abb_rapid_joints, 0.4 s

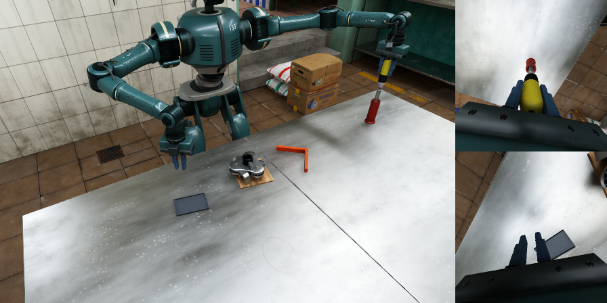R joints 88 60 -103 99 -94 76 -105, 460 -320 93, 0 0 -100, 58 81 0, 17. L joints 106 68 -100 49 -88 97 -95, 456 623 252, 0 -1 -100, -97 -25 0, 33. Torso joints 373. Base. Camera 1295 -501 806, -72 32 -62, 43 90 -3
T_ROB_R: MoveAbsJ [87.6,59.9,-102.6,98.6,-93.9,75.6,-105.2], vmax, fine, tool0;
T_ROB_R: g_MoveTo 17.5;
T_ROB_L: MoveAbsJ [106.0,67.9,-100.5,49.3,-87.8,97.3,-94.8], vmax, fine, tool0;
T_ROB_L: g_MoveTo 32.5;
Set_torso [373.2];
Set_base [0.0,0.0,0.0];

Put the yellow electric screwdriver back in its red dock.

T_ROB_L: MoveAbsJ [98.7,69.5,-100.7,51.6,-85.6,89.9,-93.9], vmax, fine, tool0;
T_ROB_L: g_MoveTo 0.0;
